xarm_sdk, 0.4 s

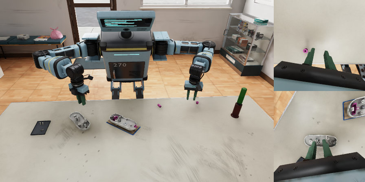R 470 -272 125, -1 2 -100, 57 82 1, 21. L 370 423 62, 0 0 -100, -22 -98 0, 32. Camera 1402 -4 785, -84 5 -54, 6 100 0
right.set_servo_cartesian([469.5, -272.3, 125.4, 179.3, -1.4, 145.0])
right.set_gripper_position(163)
left.set_servo_cartesian([369.9, 422.6, 62.5, 179.7, 0.2, -12.8])
left.set_gripper_position(244)

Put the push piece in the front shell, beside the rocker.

right.set_servo_cartesian([469.7, -272.3, 125.4, 179.3, -1.1, 145.0])
left.set_servo_cartesian([352.1, 479.3, 60.1, 179.6, -0.3, -0.5])
